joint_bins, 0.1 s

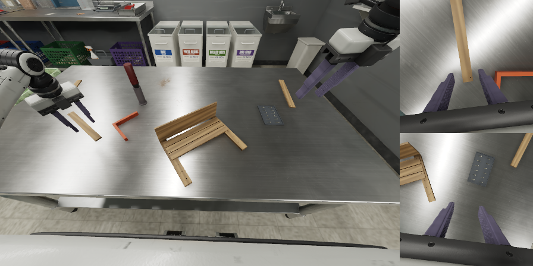R joints 98 57 -74 93 90 -102 26, 515 -330 255, 20 4 -98, 17 -98 0, 56. L joints 52 54 -30 74 55 -105 57, 517 508 83, 7 9 -99, 82 -57 1, 56. Torso joints 293. Base. Head 2 51. Camera 146 2 497, 63 2 -78, 3 -100 0

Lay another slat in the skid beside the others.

128 128 128 128 128 128 128 112 130 125 128 119 129 128 123 111 128 128 128 128 128 128
